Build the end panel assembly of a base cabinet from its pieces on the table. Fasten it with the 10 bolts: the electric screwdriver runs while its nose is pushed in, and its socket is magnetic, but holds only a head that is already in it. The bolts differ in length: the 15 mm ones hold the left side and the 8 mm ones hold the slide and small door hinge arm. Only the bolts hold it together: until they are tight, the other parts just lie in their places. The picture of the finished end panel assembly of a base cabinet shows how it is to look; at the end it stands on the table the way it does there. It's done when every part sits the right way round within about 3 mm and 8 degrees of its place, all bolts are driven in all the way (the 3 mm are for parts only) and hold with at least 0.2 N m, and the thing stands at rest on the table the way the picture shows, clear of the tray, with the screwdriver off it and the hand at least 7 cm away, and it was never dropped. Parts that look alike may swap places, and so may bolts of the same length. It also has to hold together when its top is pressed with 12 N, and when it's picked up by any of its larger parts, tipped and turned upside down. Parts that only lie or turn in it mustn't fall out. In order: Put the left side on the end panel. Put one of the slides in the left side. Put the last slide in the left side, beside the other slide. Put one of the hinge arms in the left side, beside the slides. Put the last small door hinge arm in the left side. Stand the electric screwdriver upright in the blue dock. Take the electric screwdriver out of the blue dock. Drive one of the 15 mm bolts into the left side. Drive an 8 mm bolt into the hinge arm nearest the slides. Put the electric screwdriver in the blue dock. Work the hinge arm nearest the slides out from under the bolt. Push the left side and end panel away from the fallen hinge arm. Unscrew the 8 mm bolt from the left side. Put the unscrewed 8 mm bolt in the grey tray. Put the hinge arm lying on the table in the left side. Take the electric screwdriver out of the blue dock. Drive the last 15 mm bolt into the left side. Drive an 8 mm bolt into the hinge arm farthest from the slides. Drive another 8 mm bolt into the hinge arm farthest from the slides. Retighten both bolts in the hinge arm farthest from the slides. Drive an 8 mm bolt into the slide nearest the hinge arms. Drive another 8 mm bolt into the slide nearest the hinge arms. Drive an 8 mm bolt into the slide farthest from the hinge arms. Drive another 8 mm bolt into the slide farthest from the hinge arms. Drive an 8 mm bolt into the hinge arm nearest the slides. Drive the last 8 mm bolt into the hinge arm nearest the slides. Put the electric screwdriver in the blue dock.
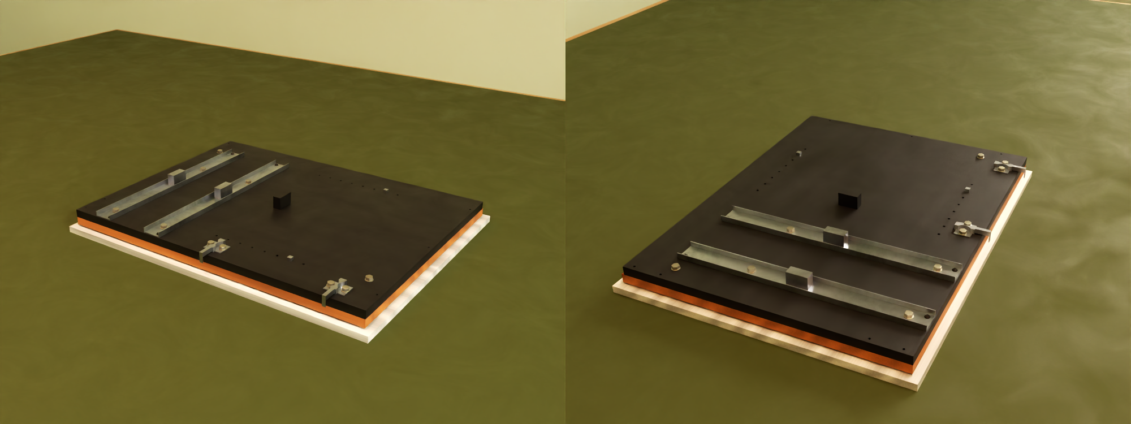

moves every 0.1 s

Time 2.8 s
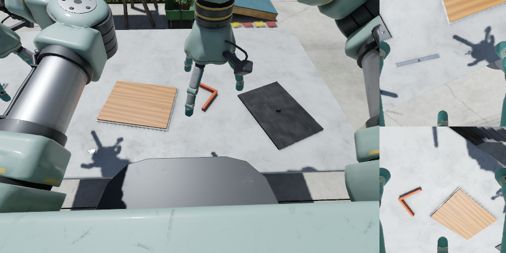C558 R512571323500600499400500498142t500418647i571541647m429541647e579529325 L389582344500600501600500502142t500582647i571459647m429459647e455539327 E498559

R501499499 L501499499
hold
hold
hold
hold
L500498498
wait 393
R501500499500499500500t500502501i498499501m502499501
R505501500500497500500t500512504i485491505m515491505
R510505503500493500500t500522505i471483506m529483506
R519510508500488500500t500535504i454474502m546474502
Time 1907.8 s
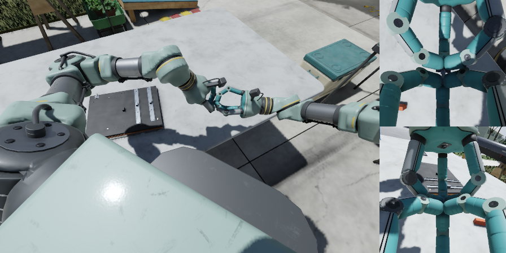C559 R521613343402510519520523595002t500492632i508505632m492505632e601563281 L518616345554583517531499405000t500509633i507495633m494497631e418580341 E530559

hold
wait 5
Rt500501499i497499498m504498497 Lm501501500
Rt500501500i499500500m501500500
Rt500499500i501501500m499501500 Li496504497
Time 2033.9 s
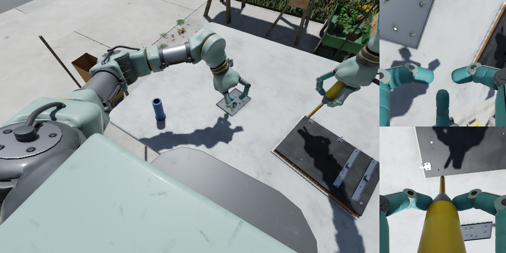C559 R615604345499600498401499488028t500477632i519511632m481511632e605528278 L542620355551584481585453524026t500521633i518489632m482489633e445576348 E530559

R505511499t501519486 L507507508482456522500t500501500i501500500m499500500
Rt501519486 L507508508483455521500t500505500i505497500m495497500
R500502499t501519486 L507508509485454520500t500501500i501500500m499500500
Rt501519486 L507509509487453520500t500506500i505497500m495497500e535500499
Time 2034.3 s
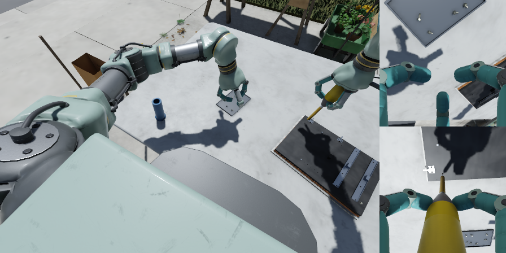C559 R618608345502600498402501483028t500477632i519511632m481511632e604531279 L544624359537592485567484572035t500525633i522487632m478487633e454575349 E530559

Rt501519486 L507509509489452519500t500501500i501500500m499500500
Rt501519486 L507510509490453518500t500504500i503498500m497498500
Rt501519486 L507512509492455517500i502499500
Rt501519486 L506517508494460515500
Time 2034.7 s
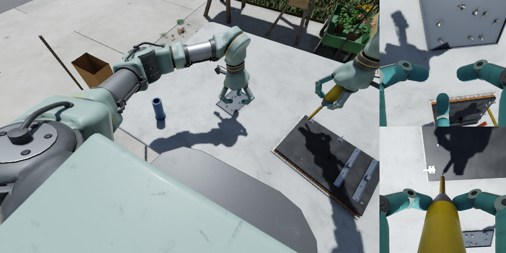C559 R618608346502600498402501483028t500477632i519511632m481511632e604530279 L546627362525596490526504596041t500529633i525486633m475486633e463574348 E530559

L505522506496466513500m499499500
L503525504497475509500
L501526503498484506500
L500523501499491503500
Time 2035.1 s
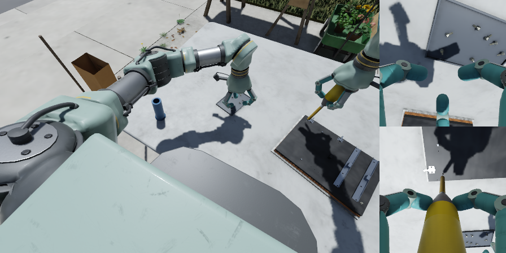C559 R618608346502600498402501483028t500477632i519511632m481511632e604530279 L547634364516598492495509599043t500530633i526485633m474485633e470576346 E530559

L499518500
L499512499
hold
hold
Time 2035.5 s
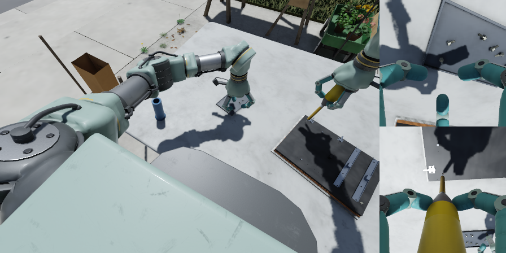C559 R618608346502600498402501483028t500477632i519511632m481511632e604530279 L547639364515598492491510599043t500530633i526485633m474485633e471579345 E530559

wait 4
Rt501519485
Rt501519485i473482475
hold
Rt501519486
Rt501520486
Rt501520486i473483476
Rt501520486
Rt501520486
Rt501520486i473482475
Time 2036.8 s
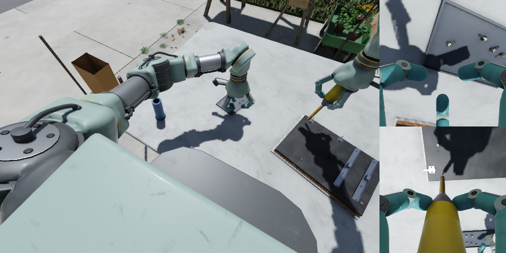C559 R618608346502600498401501483028t500477631i519511632m481511632e604530279 L547639364515598492491509599043t500530633i526485633m474485633e471579345 E530559

Rt501520486
Rt501520486
Rt501520486i473483476
Rt501520486
Rt501520486
Rt501520486i473482475
Rt501520486
Rt501520486
Rt501520486i474482476
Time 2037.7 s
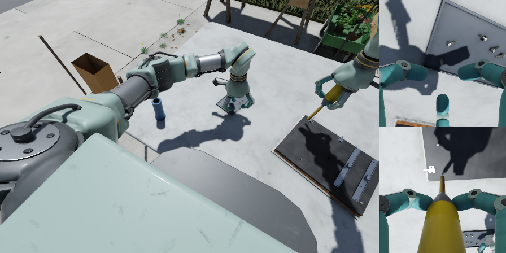C559 R618608346502600498402501483028t500477631i519511632m481511632e604530279 L547639364515598492491509599043t500530633i526485633m474485633e471579345 E530559

Rt501520486
Rt501520486
Rt501520486
Rt501520486
Rt501520486
Rt501520486
Rt501520486
Rt501520486
Rt501520486
Rt501520486
Rt501520486
Rt501520486
Rt501520486
Rt501520486
Rt501520486
Rt501520486
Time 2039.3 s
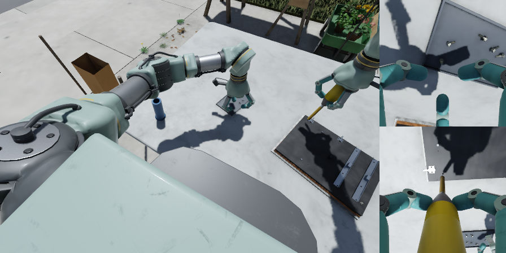C559 R618608346502600498401501483028t500477631i519511632m481511632e604530279 L547639364515598492491509599043t500530633i526485633m474485633e471579345 E530559

Rt501520486
R499499497t501520486
R499501497t501520486
R499503496t501520486
R499504497t501520486
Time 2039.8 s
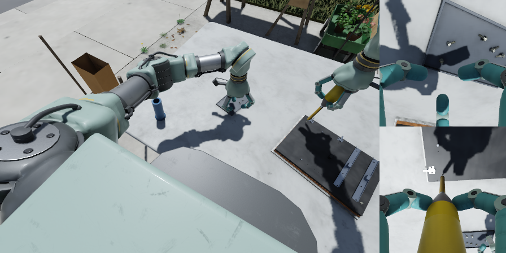C559 R618609345502600498402501483028t500477631i519511632m481511632e605531278 L547639364515598492491509599043t500530633i526485633m474485633e471579345 E530559

R499504497t501520486
R499504497t501520486
R499503498t501520486
R500502498t501520486
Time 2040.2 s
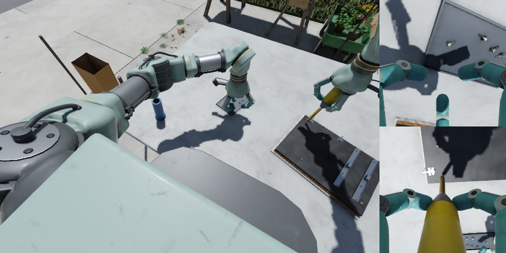C559 R618610345502600498402501483028t500477631i519511632m481511632e605532278 L547639364515598492491509599043t500530633i526485633m474485633e471579345 E530559

R500502498t501520486
R499501498t501519486
R499501498t501519486
R499501498t501519486
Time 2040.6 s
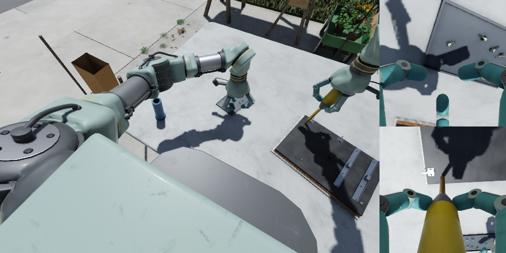C559 R618612345501600498401501483028t500477631i519511632m481511632e605533279 L547639364515598492491509599043t500530633i526485633m474485633e471579345 E530559

R499501498t501520486
R499501498t501520486
Rt501519486
Rt501519486
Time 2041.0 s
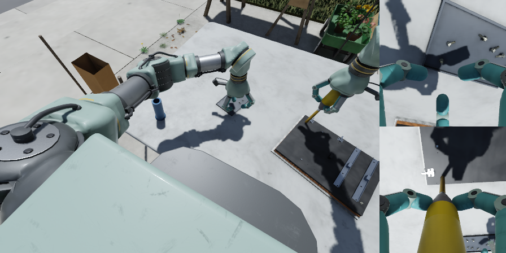C559 R618613345501600498401501483028t500477631i519511632m481511632e605533279 L547639364515598492491509599043t500530633i526485633m474485633e471579345 E530559

Rt501519486i474483476
Rt501519486
Rt501519486i473483476
Rt501519486
Rt501519486
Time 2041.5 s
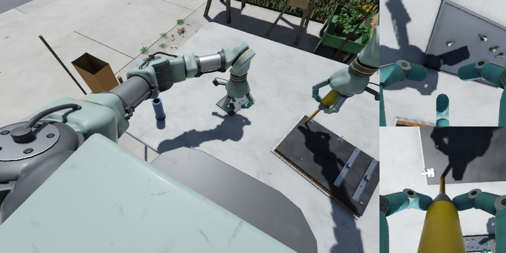C559 R618613345501600498401501483028t500477631i519511632m481511632e605533279 L547639364515598492491509599043t500530633i526485633m474485633e471579345 E530559

Rt501519486
Rt501519486
R500499498t501519486
R499501498t501519486
R499503498t501519486
R499504497t501519486
R499504497t501519486
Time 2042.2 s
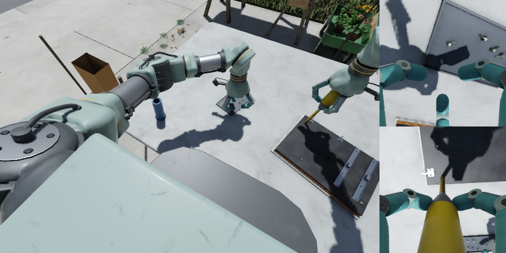C559 R618613345501600498401501483028t500477631i519511632m481511632e605534279 L547639364515598492491509599043t500530633i526485633m474485633e471579345 E530559

R500504496t501519486
Rt501519486
R501504497t501519486
R501504498t501519486
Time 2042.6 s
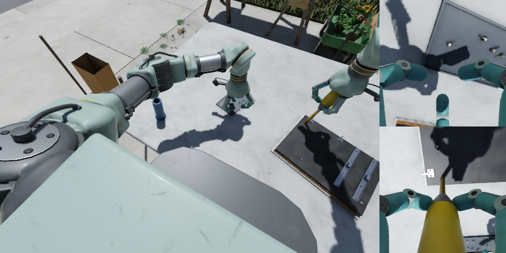C559 R619614345501600498401501483028t500477631i519511632m481511632e605534279 L547639364515598492491509599043t500530633i526485633m474485633e471579345 E530559

R500505499t501519486i474482476
Rt501519486i474482477
R498505498t501519486
Rt501519487i474483478
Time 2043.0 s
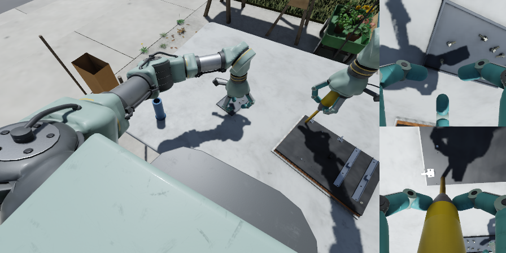C559 R619614345501600498401501483028t500478631i519511632m482511632e605535279 L547639364515598492491509599043t500530633i526485633m474485633e472579345 E530559

Rt501519487
R499504497t501519486i474483477
R500505497t501519487
Rt501519487
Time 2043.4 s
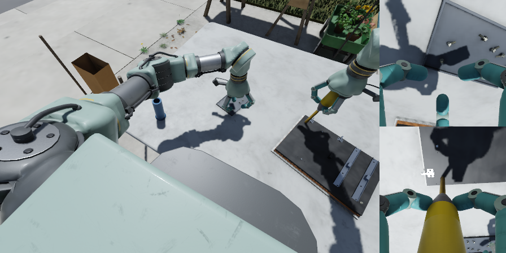C559 R618614345502600498402501483028t500477631i519511632m482511632e605535279 L547639364515598492491509599043t500530633i526485633m474485633e472579346 E530559

Rt501519487
Rt501519487
Rt501519487
R500505497t501519487
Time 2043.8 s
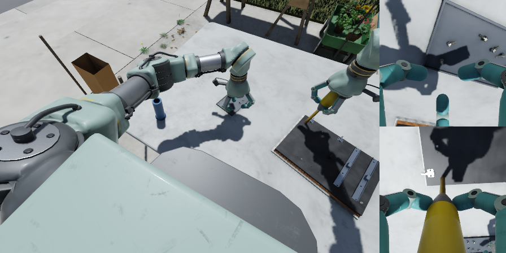C559 R619614345501600498402501483028t500478631i519511632m482511632e605535279 L547639364515598492491509599043t500530633i526485633m474485633e472579346 E530559

Rt501519487
Rt501519487
Rt501519487
Rt501519487
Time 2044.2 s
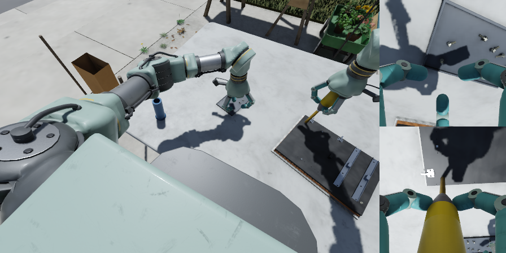C559 R619615345501600498402501483028t500478631i519511632m482511632e605535279 L547639364515598492491509599043t500530633i526485633m474485633e472579346 E530559

R500505497t501519487
Rt501519487
Rt501519487
Rt501519487
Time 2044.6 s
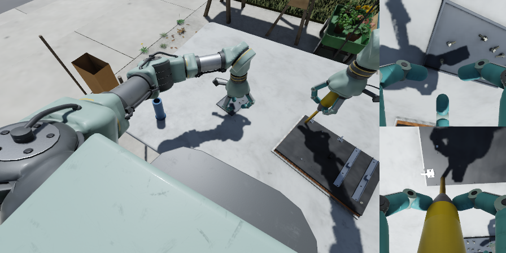C559 R619615345501600498402501483028t500478631i519511632m482511632e605535279 L547639364515598492491509599043t500530633i526485633m474485633e472579346 E530559

Rt501519487
R499505497t501519487
Rt501519487
Rt501519487
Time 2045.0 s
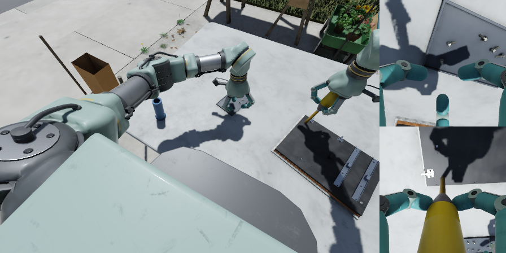C559 R619615345501600498401501483028t500478631i519511632m482511632e605535279 L547639364515598492491509599043t500530633i526485633m474485633e472579346 E530559

Rt501519487
Rt501519487
R500505497t501519487
Rt501519487
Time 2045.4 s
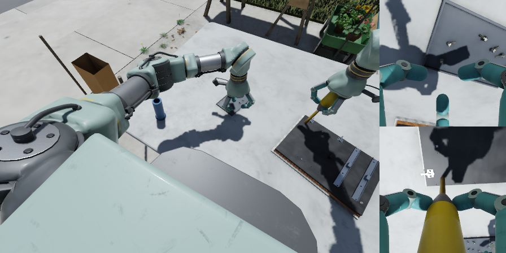C559 R619615345502600498401501483028t500477631i519511632m482511632e605535279 L547639364515598492491509599043t500530633i526485633m474485633e472579346 E530559

Rt501519487
Rt501519487
Rt501519487
Rt501519487
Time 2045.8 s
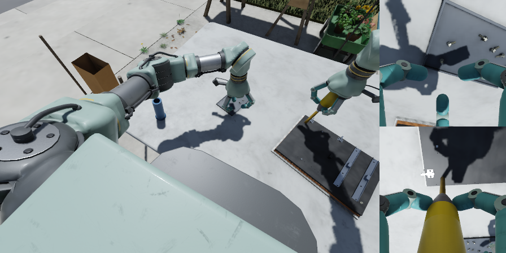C559 R619615345501600498402501483028t500478631i519511632m482511632e605535279 L547639364515598492491509599043t500530633i526485633m474485633e472579346 E530559

R500505497t501519487
Rt501519487
Rt501519487
Rt501519487
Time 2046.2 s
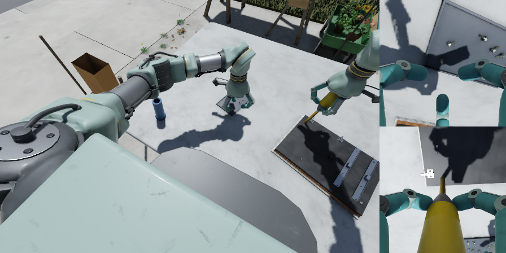C559 R619615345501600498401501483028t500478631i519511632m482511632e605535279 L547639364515598492491509599043t500530633i526485633m474485633e472579346 E530559

Rt501519487m522487482
Rt501519487
R500505497t501519487
Rt501519487i474482476
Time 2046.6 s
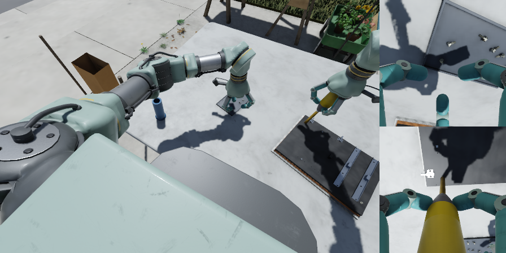C559 R619615345501600498401501483028t500478631i519511632m481511632e605535279 L547639364515598492491509599043t500530633i526485633m474485633e472579346 E530559

Rt501519487
Rt501519487
Rt501519487i474483477
Rt501519487
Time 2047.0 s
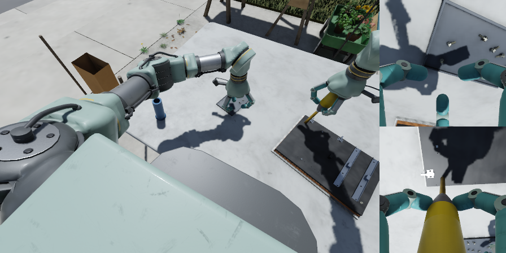C559 R619615345501600498401501483028t500478631i519511632m482511632e605535279 L547639364515598492491509599043t500530633i526485633m474485633e472579346 E530559

Rt501519487i474483478
R499504497t501519487i473486478m520484482
Rt501519487
Rt501519487
